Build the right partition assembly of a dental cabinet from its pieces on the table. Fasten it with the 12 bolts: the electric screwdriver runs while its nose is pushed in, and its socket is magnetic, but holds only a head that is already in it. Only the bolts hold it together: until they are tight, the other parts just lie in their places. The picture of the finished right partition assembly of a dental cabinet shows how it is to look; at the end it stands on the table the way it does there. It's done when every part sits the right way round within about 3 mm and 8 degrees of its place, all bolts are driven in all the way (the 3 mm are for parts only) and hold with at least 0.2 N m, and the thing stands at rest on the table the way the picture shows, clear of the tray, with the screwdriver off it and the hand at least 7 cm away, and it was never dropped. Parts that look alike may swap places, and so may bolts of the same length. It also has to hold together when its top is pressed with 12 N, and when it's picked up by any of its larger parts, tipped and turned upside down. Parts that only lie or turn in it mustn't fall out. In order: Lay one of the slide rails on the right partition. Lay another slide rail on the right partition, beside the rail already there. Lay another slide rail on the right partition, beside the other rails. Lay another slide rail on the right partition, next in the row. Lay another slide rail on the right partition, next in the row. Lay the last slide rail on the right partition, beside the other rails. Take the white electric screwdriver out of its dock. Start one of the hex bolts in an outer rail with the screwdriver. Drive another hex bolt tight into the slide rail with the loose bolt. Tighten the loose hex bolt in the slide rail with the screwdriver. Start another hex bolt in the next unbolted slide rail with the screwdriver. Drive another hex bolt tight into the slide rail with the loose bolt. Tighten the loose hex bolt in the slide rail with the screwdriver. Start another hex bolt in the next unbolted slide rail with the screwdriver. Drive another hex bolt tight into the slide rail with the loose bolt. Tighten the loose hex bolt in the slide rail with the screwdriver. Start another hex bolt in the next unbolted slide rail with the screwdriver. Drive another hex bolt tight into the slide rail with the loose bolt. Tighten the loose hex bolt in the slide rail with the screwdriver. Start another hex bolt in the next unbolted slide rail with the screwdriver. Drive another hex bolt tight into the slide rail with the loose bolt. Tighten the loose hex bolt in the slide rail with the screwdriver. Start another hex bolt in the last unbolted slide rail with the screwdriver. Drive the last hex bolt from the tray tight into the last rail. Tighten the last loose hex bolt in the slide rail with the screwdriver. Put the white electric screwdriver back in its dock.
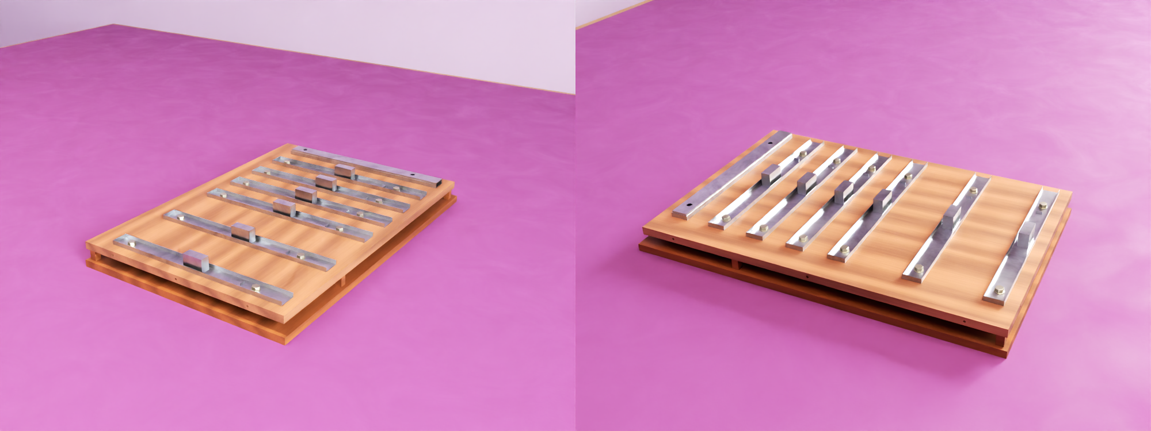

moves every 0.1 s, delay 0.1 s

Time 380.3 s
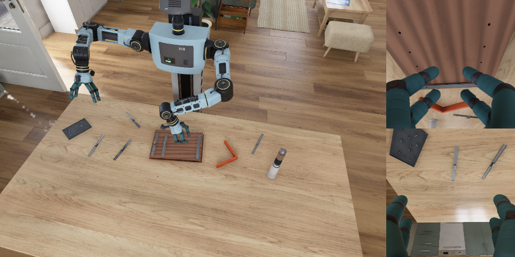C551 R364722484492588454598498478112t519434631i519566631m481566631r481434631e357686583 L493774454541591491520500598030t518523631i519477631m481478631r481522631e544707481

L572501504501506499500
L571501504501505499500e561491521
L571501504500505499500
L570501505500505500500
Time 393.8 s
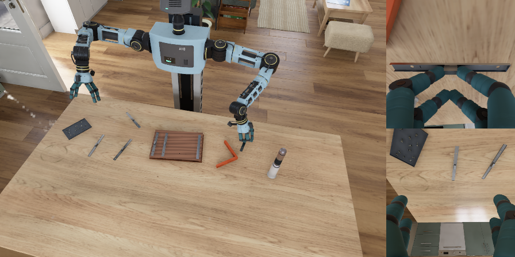C551 R364721484491588454598498478112t519434631i519566631m481566631r481434631e357685582 L576778455539590482542500591013t519515630i519485630m481493630r481505630e602700521

L434496499500494501500e470502453
L434497498500494501500
L434496498500494500500
L434496499500495500500
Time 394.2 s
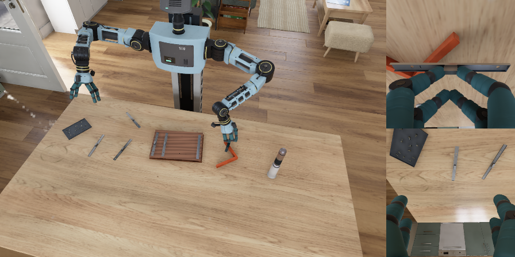C551 R364722484491588454598498478112t519434631i519566631m481566631r481434631e357685582 L554777455540590485535500594013t519515630i519485630m481493630r481505630e593701506

L434497500500495500500
L434497500500495501500e450505464
L434497499500495501500
L433497499500495501500
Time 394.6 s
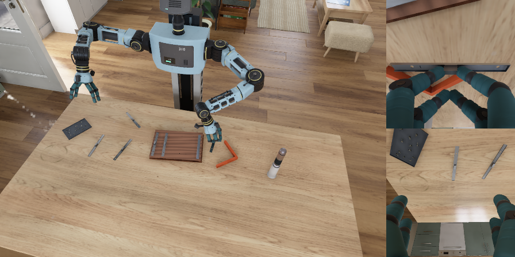C551 R364721484491588454598498478112t519434631i519566631m481566631r481434631e357685583 L532776454542590487529500596013t519515630i519485630m481493630r481505630e578703492

L433498499500494501500
L433498500500494501500
L434498499499494501500e437505485
L434498499499494501500
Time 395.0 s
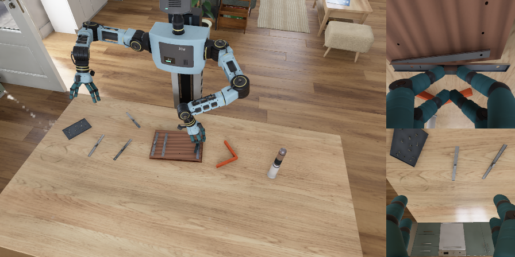C551 R364722484491588454598498478112t519434631i519566631m481566631r481434631e357685583 L510775453542590491523499597013t519515630i519485630m481493630r481505630e559705483

L434498499499494501500
L436498499499493501500
L445498499499493501500
L457498499499494501500
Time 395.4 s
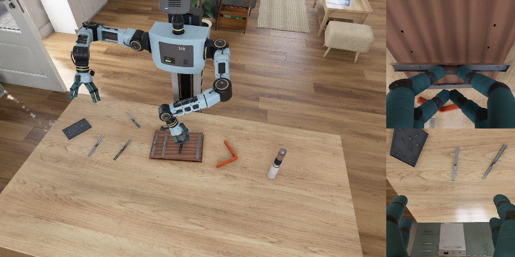C551 R364722484491588454598498478112t519434631i519566631m481566631r481434631e357685583 L488775453543590494515500599013t519515630i519485630m481493630r481505630e537707481

L474499500
L488499500
hold
hold
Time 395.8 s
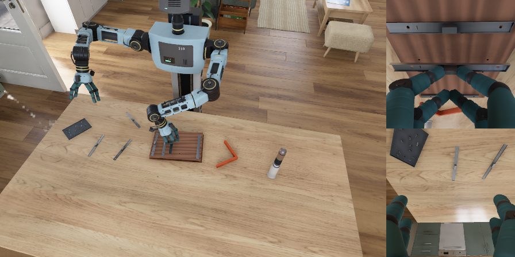C551 R363722484491588454598498478112t519434631i519566631m481566631r481434631e357685583 L476774453543590496509500600013t519515630i519485630m481493630r481505630e525708483

hold
hold
hold
hold
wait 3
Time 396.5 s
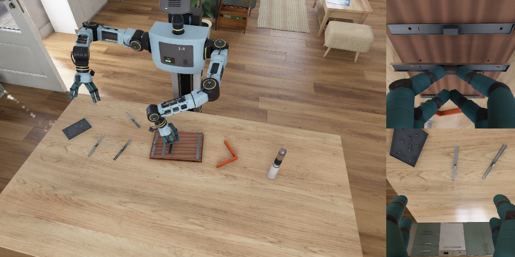C551 R364722484491588454598498478112t519434631i519566631m481566631r481434631e357685583 L476774452543590495510500600013t519515630i519485630m481493630r481505630e525708483

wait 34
L504502501500499500500
L510509500
L513514499
L512516499
L508514500
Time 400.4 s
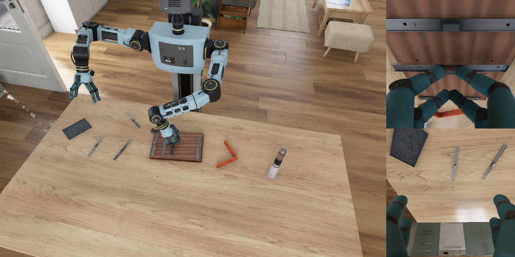C551 R364722484491588454598498478112t519434631i519566631m481566631r481434631e357685583 L478778452543590496509500600013t519515630i519485630m481493630r481505630e526710483

L504510501
L502507501
L501504501
L501503501
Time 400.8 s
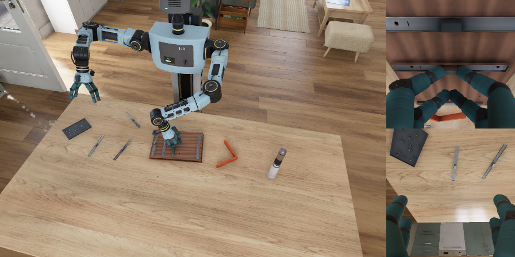C551 R364722484491588454598498478112t519434631i519566631m481566631r481434631e357685583 L480781452543590496509500600013t519515630i519485630m481493630r481505630e527711483

L501503501
L501503501
hold
hold
hold
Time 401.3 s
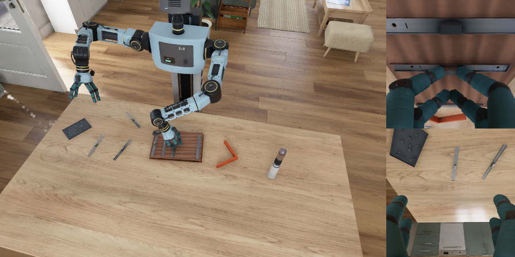C551 R364721484491588454598498478112t519434631i519566631m481566631r481434631e357685583 L480782452543590496509500600013t519514630i519485630m481493630r481505630e527712483

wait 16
L501500500
hold
hold
Lt500496499i500507498m500505498r500494498
Lt500499499i500502499m500502499r500498499
Lt500501500i500499500m500499500r500501500
Lt500503500i500497500m500497500r500503500
hold
hold
Lt500503500i500497500m500497500r500503500
L501499501t500503500i500496500m500498500r500502500
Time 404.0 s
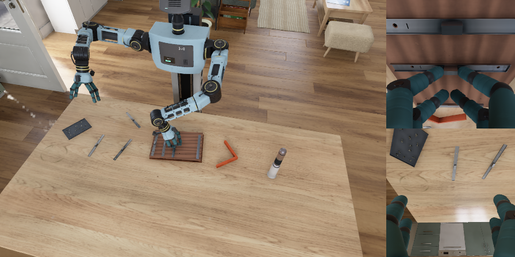C551 R364722484491588454598498478112t519434631i519566631m481566631r481434631e357685583 L480782452543590496509500600018t519517630i519483630m481490630r481508630e527712483

Lt500503500
Lt500502500
Lm500493500r500510500
Lt500500501i500500501m500492501
L501499501t500502501i500498501m500491501r500511501
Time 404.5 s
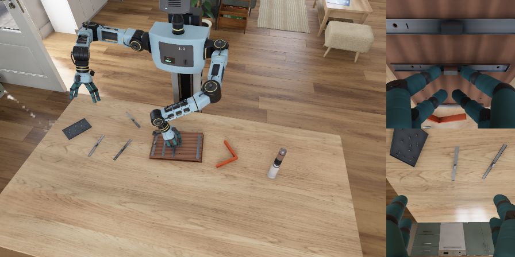C551 R364722484491588454598498478112t519434631i519566631m481566631r481434631e357685583 L479782452543590496509500600025t519520630i519479630m481487630r481511631e527712483

L501498501
Lm500496500r500504500
hold
hold
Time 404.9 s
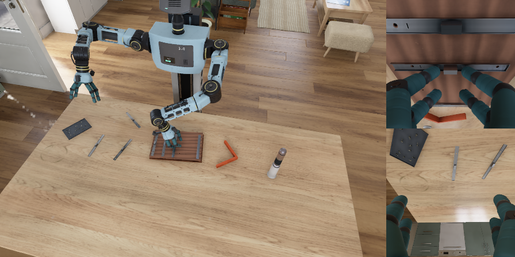C551 R364722484491588454598498478112t519434631i519566631m481566631r481434631e357685583 L479782452543590496509500600028t519522631i519478631m481479631r481521631e527712483

Lr500501500
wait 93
R502499505500503499500 L501498501
R503500513500509498500 L501493501e499494498
R504501522500516496500 L502489501
R505503529500523494500 L502486501
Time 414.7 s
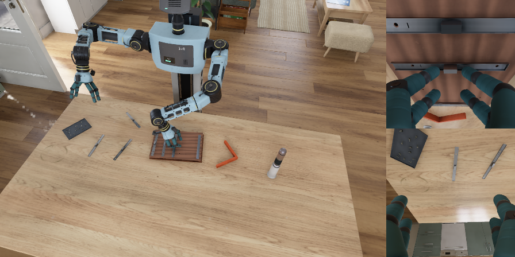C551 R364722485491588454597497475112t519434631i519566631m481566631r481434631e357688583 L479781452543590496509500600028t519522631i519478631m481478631r481522631e527711483

R504505533500529492500t500511500i500490500m500490500r500510500 L502485501
R503509535501533490500t500512500i500488500m500488500r500512500 L502485500
R501513534502536490500t500511500i500489500m500489500r500511500 L504483500500500501500
R499517530504537490500t500511499i500490499m500490499r500510499 L507478499499500502500
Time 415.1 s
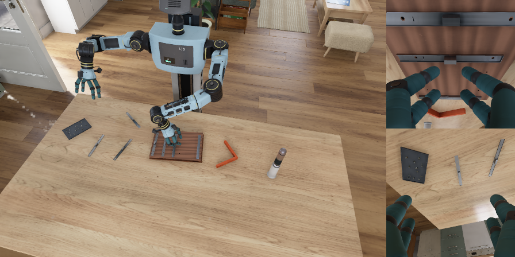C551 R365723495485589457585489448100t519443632i519559632m481559632r481441632e357708583 L480776452543590496509501600028t519522631i519478631m481478631r481522631e528709482

R497522524505538490500t500511500i500489500m500489500r500511500e502504507 L514470499497500504500
R494527517506538490500t500511500i500489500m500489500r500511500 L524460498495501506500
R493531511507535492500t500512500i500488500m500488500r500512500e497485504 L533453497494501507500
R492531504506531494500t500512500i500489500m500489500r500511500 L540451496493501508500
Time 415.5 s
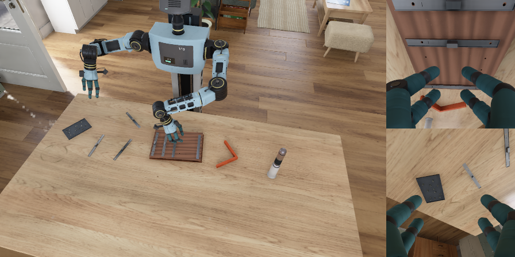C551 R364730502480593469553483417075t519455631i519547631m481547631r481453631e359714585 L483767451539592493509504599028t519522631i519478631m481478631r481522631e536704480

R493529499506525496500t500512500i500489500m500489500r500511500 L545452494493501508500
R494525495505520497500t500512500i500488500m500488500r500512500 L548455493493501508500
R494521494504516498500t500511500i500488500m500488500r500512500 L551458492493501508500e559481516
R494519494503514499500t500505500i500489500m500489500r500511500e498425490 L554460492493502508500
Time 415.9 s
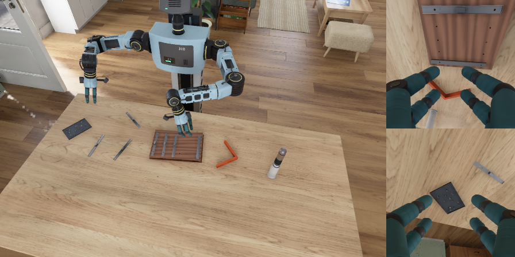C551 R361740502478596482524488404048t519470631i519534631m481534631r481466631e357706584 L496751449529594484510514599028t519522631i519478631m481478631r481522631e555697482

R493518493503513500500t500504500i500494500m500494500r500506500 L556462491493502508500e557485526
R494520491503512500500i500497499m500497499r500503499e506441473 L557465492494501508500
R493524485503512501500t500506499i500493498m500493498r500507498 L558467491494501508500
R491533478504515502500t500501500i500498500m500498500r500502500 L559470491493501508500
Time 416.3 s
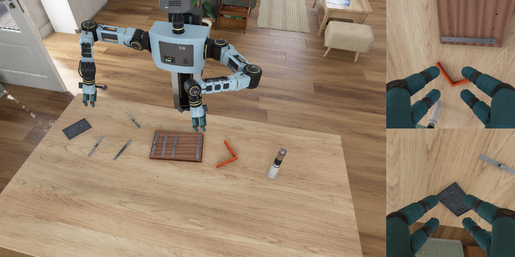C551 R358747500476597491508492401032t519477631i519525631m481525631r481475631e357682579 L514738446519595476511523597028t519522631i519478631m481478631r481522631e575693490

R488540471505517504500t500499500 L559471490493502508500
R489545465505517506500 L561473490492501508500
R490547462504516507500 L562476490492502509500
R491547460502515509500 L562478491491502510500
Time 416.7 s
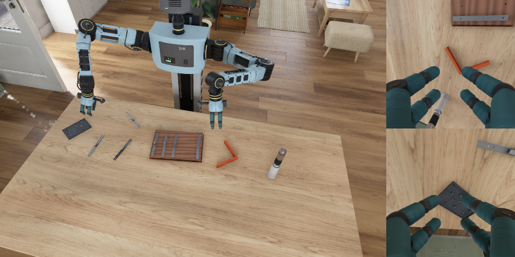C551 R354759492471596502488499401029t519478631i519523631m481523631r481477631e362672559 L533729442509594468510531594028t519522631i519478631m481478631r481522631e592692504

R492543463501512509500 L558482492490502511500
R495537469500509508500e532521443 L549486494490501510500
R497526477499506506500e532511454 L536491496492501508500
R498514485 L521495499495501505500
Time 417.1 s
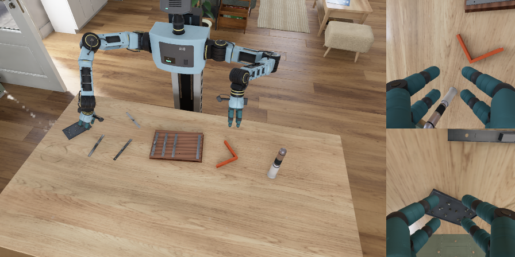C551 R350774479463592511472501404030t519477631i519523631m481523631r481477631e371678536 L552722439497591458507542590028t519522631i519478631m481478631r481522631e602693520

hold
hold
hold
hold
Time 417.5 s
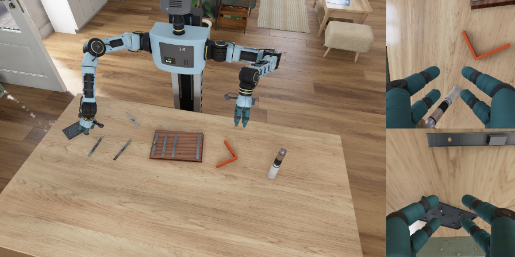C551 R349778475460591512470499405030t519477631i519523631m481523631r481477631e376679529 L557721438492589454506546588028t519522631i519478631m481478631r481522631e604694526

hold
B501501500
B506508500
B515520500
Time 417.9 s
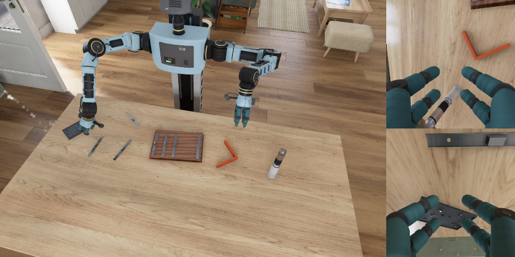C551 R350778475460591511470499405030t519477631i519523631m481523631r481477631e376679529 L557721438493589454506546588028t519522631i519478631m481478631r481522631e604694526

B523531500
B527536500
B527535500
B521528500
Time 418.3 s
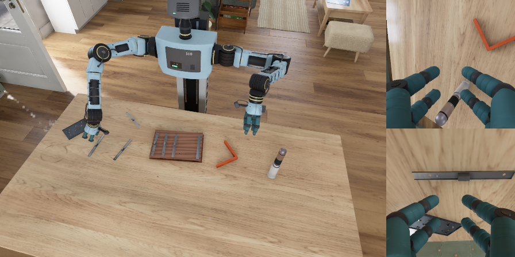C551 R361778461460591511470499405030t519477631i519523631m481523631r481477631e386679517 L569722424492589454506546589028t519522631i519478631m481478631r481522631e614694514

B511516500
hold
hold
hold
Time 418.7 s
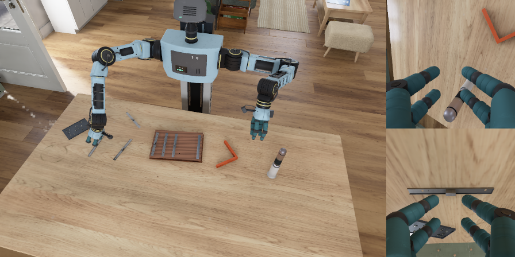C551 R366778457460591511470499405030t519477631i519523631m481523631r481477631e392679510 L573721419492588454506546588028t519522631i519478631m481478631r481522631e621694507

hold
hold
hold
hold
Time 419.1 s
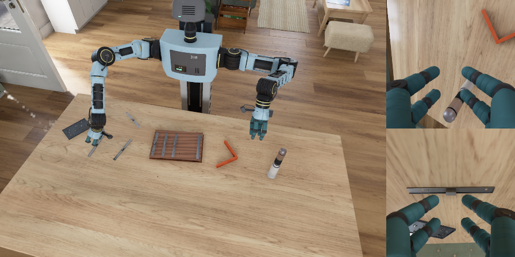C551 R366778456460591511470499405030t519477631i519523631m481523631r481477631e392679510 L573721419493589454506546589028t519522631i519478631m481478631r481522631e620694507

hold
hold
hold
hold
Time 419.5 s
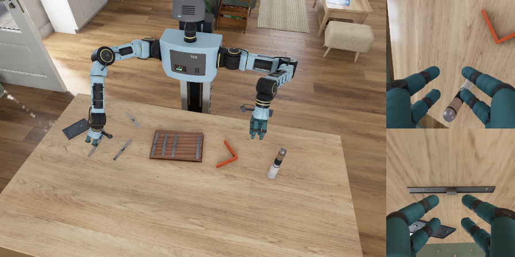C551 R365778457460591511470499405030t519477631i519523631m481523631r481477631e392679510 L573721419493589454506546588028t519522631i519478631m481478631r481522631e620694507

hold
hold
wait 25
R498501502
R494504504e503500497
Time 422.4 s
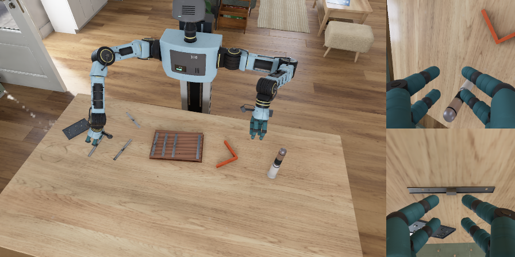C551 R365778457460591511470499405030t519477631i519523631m481523631r481477631e392679510 L573721419493589454506546588028t519522631i519478631m481478631r481522631e620694507

R494504504
R496503503
hold
hold
